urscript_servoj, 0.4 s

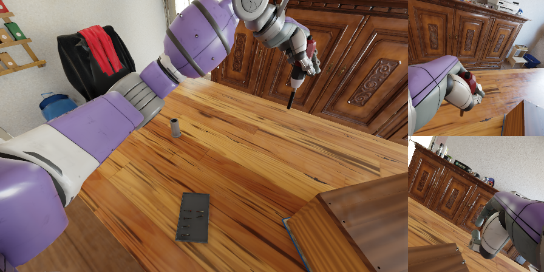R joints 28 62 12 121 49 -50 27, 540 -350 303, 52 12 -85, 85 0 52, 2, tips 18 34 107, 18 59 108, 6 43 74, -10 41 66. L joints 97 24 -41 85 72 -73 53, 609 -13 392, -15 -70 -70, -98 17 4, 0, tips 14 -41 122, 23 -46 124, 8 -50 123, -10 -43 56. Torso joints 432. Base. Head 28 46. Camera 158 39 556, 62 32 -72, 46 -89 0
servoj([0.4945, 1.0758, 0.2127, 2.1044, 0.8628, -0.8811, 0.4776]) # right
rq_move(250) # right
set_thumb([0.018, 0.034, 0.107]) # right
set_index([0.018, 0.059, 0.108]) # right
set_middle([0.006, 0.043, 0.074]) # right
set_ring([-0.010, 0.041, 0.066]) # right
servoj([1.6892, 0.4149, -0.7225, 1.4836, 1.2618, -1.2687, 0.9321]) # left
rq_move(255) # left
set_thumb([0.014, -0.041, 0.122]) # left
set_index([0.023, -0.046, 0.124]) # left
set_middle([0.008, -0.050, 0.123]) # left
set_ring([-0.010, -0.043, 0.056]) # left
set_torso([0.432])
set_base([0.000, 0.000, 0.0000])
set_head([0.4812, 0.7974])

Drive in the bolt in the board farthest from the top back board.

servoj([0.4890, 1.0750, 0.2187, 2.1091, 0.8628, -0.8826, 0.4787]) # right
servoj([1.6911, 0.4164, -0.7234, 1.4885, 1.2599, -1.2713, 0.9362]) # left
set_thumb([0.021, -0.070, 0.108]) # left
set_index([0.017, -0.030, 0.115]) # left
set_middle([0.004, -0.039, 0.116]) # left
set_ring([-0.010, -0.044, 0.056]) # left
set_base([0.013, -0.061, -0.2207])
